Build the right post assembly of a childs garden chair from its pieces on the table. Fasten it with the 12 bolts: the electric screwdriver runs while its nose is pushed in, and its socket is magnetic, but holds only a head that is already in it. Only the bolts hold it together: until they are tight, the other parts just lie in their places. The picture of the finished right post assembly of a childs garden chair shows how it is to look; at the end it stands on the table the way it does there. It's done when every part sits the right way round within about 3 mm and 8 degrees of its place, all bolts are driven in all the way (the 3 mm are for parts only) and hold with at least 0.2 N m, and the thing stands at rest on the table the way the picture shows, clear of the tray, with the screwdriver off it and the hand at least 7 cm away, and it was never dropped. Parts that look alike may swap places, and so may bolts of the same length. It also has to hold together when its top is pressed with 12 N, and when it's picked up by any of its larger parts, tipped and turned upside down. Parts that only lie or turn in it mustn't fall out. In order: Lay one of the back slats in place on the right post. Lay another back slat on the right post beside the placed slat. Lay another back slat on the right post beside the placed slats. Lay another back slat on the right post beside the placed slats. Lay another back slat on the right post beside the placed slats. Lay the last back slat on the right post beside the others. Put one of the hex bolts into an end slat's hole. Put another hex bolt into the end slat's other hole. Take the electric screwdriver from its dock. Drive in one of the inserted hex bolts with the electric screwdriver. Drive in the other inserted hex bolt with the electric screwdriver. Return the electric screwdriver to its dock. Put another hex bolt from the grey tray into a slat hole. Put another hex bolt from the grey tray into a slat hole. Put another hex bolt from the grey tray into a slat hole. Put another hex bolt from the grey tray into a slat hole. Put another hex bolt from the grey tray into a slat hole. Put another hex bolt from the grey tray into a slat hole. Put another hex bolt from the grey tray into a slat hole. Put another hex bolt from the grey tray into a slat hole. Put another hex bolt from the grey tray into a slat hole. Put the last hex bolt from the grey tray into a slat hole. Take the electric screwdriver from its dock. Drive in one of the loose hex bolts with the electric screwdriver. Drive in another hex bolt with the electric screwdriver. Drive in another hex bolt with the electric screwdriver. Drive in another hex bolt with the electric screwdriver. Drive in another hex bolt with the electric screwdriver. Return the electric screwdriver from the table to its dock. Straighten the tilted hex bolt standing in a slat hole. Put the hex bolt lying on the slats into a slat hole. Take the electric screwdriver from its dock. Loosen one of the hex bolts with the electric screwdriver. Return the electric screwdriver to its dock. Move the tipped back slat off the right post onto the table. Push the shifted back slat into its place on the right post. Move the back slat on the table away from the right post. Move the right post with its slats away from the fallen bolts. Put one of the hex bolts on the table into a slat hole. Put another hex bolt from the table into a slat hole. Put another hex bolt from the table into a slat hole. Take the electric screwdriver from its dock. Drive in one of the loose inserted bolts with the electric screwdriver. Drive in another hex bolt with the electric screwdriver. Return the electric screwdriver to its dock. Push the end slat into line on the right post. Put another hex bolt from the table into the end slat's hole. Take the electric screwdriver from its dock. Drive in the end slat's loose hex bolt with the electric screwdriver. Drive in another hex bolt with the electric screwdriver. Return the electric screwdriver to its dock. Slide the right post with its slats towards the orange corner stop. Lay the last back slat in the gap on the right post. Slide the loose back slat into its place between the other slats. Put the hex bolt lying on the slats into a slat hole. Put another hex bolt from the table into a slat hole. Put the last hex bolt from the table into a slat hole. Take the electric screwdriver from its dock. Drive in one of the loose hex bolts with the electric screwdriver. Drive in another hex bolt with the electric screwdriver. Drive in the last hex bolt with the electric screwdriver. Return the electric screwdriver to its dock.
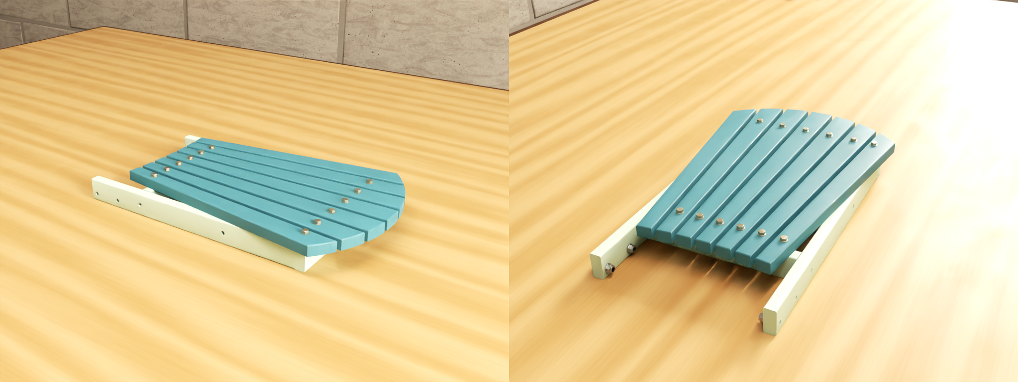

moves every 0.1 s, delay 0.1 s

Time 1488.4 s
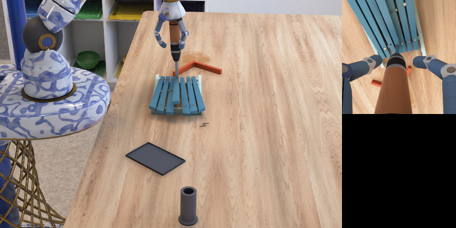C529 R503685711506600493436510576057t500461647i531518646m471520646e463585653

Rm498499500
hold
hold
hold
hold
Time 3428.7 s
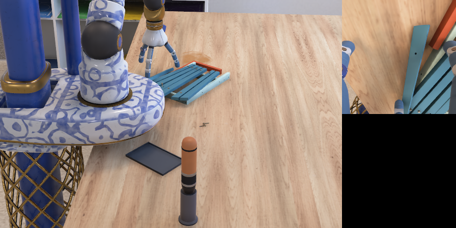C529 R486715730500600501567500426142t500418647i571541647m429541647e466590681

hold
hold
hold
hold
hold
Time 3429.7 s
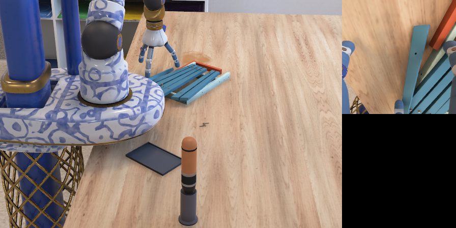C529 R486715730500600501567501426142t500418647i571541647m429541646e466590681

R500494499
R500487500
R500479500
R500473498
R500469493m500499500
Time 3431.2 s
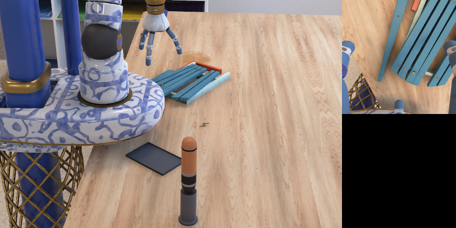C529 R488695712500600501567501426142t500418647i571541647m429541646e463574661

hold
hold
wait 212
R500500500500497500500
R499500500500484500500
R498499501500471500500
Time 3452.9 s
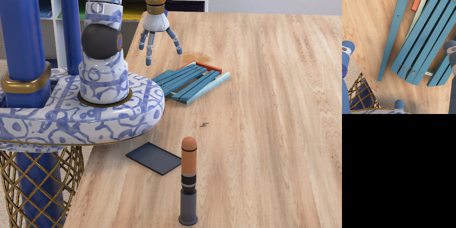C529 R488695712500600501568500427142t500418647i571541647m429541646e464574661

R497499501500464500500
R497499501500462500500
R498500501500462500500
R498500501500462501500
R498499501500463501500
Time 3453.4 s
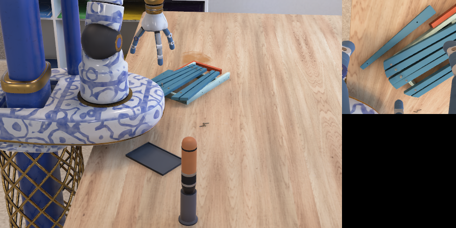C529 R486695713500600500598500479142t500418647i571541647m429541646e467573659

R498499501500463500500
R498499502500462500500
R497500502500462500500
R498500502500463500500
R498500501500463500500
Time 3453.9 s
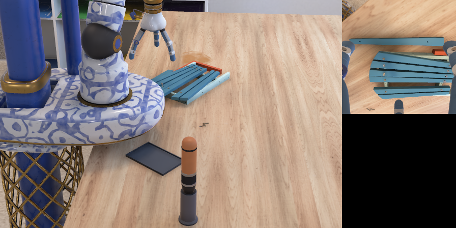C529 R485694714499600500589501546142t500418647i571541647m429541646e471574658

R498499501500463500500
R498499501500462500500
R498499501500462500500
R497500502500463500500
R497500502500463500500
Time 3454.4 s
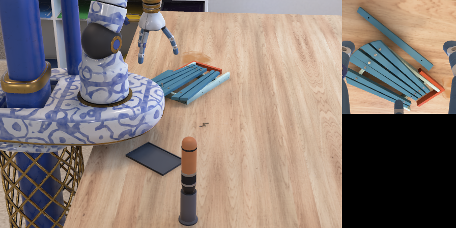C529 R484694714500600500533500594142t500418647i571541647m429541646e475574657

R498499501500463500500
R498499501500462500500
R497499501500462500500
R497500501500463500500
R497500501500463500500
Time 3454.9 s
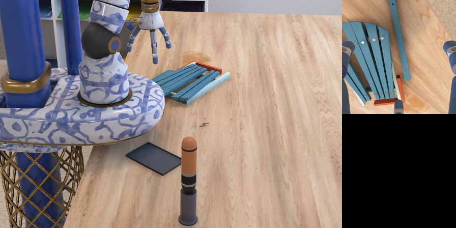C529 R482694715500600500472500596142t500418647i571541647m429541646e479575656

R497500502500463500500
R497499502500462500500
R498499501499462500500
R498499501499463500500
R498500501500463500500
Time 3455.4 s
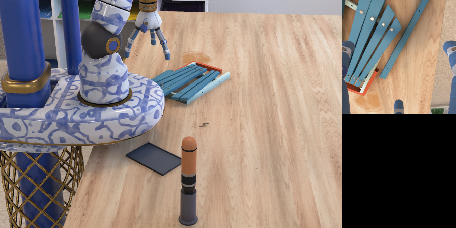C529 R481694716501600499418501557142t500418647i571541647m429541646e483577655

R497500501500462500500
R497499501500462500500
R498499501500463500500
R498499501500463500500
R498500501500465500500
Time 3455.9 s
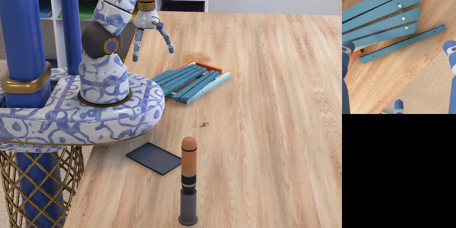C529 R480694716501600500401501485142t500418647i571541647m429541646e490579654

R499500501500478500500
R499500500500492500500
hold
hold
hold
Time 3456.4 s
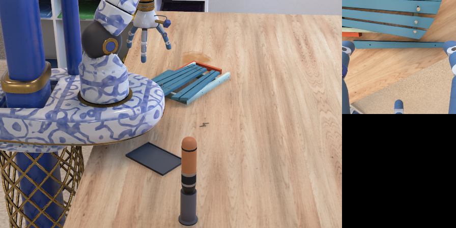C529 R479693716501600500409501459142t500418647i571541647m429541646e492580654

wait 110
R500501500
R499509501
R498517502
R497524503500501501500
R498527503500502500500
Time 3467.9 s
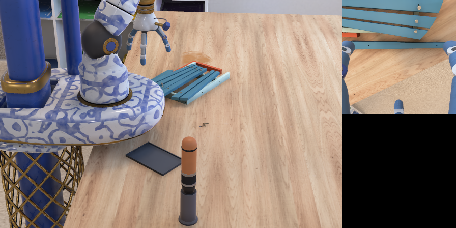C529 R478698717501600500408501460142t500418647i571541647m429541646e493584658

R498527503
R497524502501501500500
R498521502501501500500
R499517501
R500513501
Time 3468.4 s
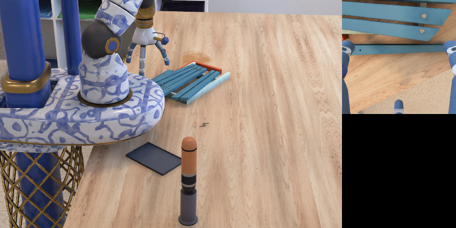C529 R477711718501600500407501462142t500418647i571541647m429541646e495590666

R500510500
hold
R499501500500500500500
hold
R500500500
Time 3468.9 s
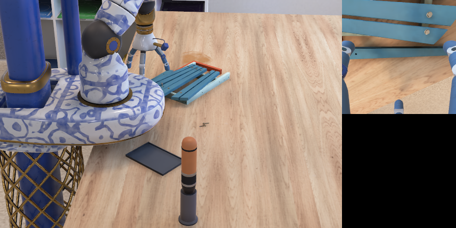C529 R477715719501600500407501462142t500418647i571541647m429541646e495591668

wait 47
R500501500
R499503500
R499505500
R499506500
R500506500
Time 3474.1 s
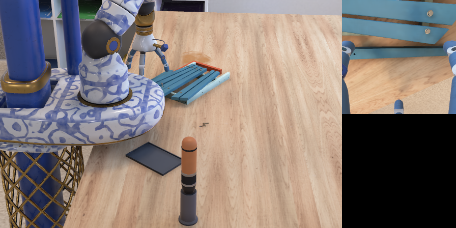C529 R477716719501600500407501462142t500418647i571541647m429541646e495592669

R500505500
R500505500
R500506500
R500506500
R500505500
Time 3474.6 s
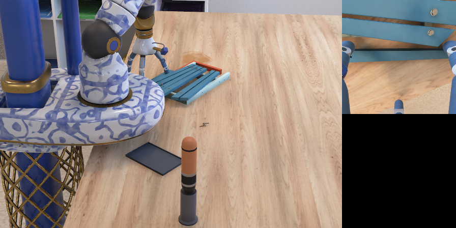C529 R477719719501600500407501462142t500418647i571541647m429541646e495594670

R501505500
R501506500
R500505500
R499504500
R500503500
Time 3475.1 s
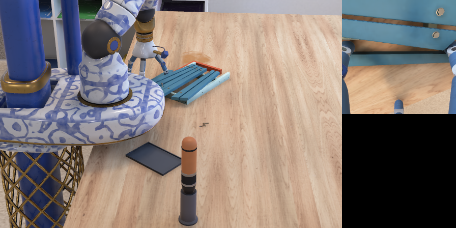C529 R477722719501600500407501462142t500418647i571541647m429541646e495596672

R500503500
hold
hold
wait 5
R499500501
R497500502
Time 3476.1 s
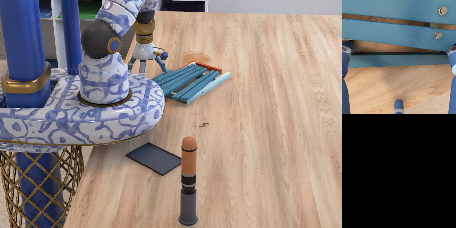C529 R477723719501600500407501462142t500418647i571541647m429541646e495596673

R496500503
R496500503
R495500504
R495499504
R495499504
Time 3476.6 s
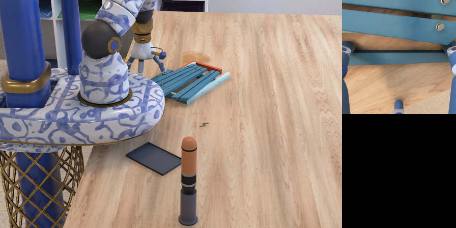C529 R475724720501600500407501462142t500418647i572541647m429541646e494597674

R496500504
R496500504
R496500504
R496500503
R496500503
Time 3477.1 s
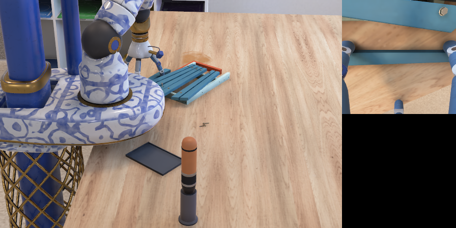C529 R472723722501600500407501462142t500418647i572541647m429541646e493598676

hold
hold
hold
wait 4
R500498500
R500496499
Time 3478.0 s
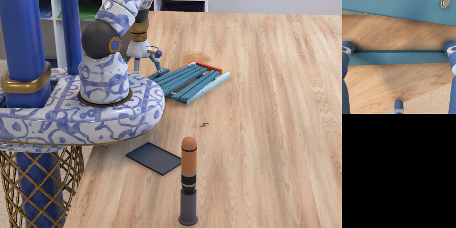C529 R472723723501600500407501462142t500418647i572541647m429541646e492598676

R501490499
R501484499
R500477499
R499472500
R497468502
